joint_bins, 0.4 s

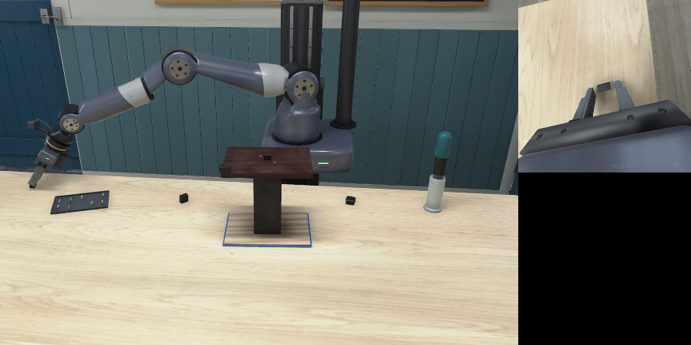R joints 70 82 26 -7 35 12, 314 -758 28, 13 -59 -80, -98 -21 0, 38. Torso joints 466. Base. Camera 1507 50 649, -90 -11 -43, -11 99 -1

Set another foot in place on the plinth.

128 132 125 128 127 128 87 128 128 128 128
